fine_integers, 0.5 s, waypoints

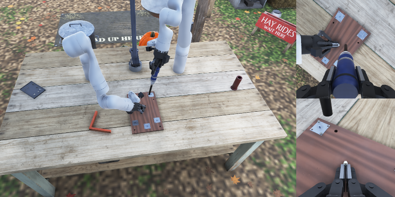R 411 1 799, -35 61 -71, 87 50 0, 2. L 340 84 1043, 10 -18 -98, -61 77 -21, 34. Camera 1171 -114 1844, -61 12 -78, 15 99 3
41112,105,79948,-12130,-20904,-5053,190,33954,8425,104259,-10127,29147,-3177,3425

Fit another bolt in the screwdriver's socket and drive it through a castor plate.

41093,74,82334,-12126,-20909,-5032,0,35729,9538,104127,-2926,29265,-5147,46
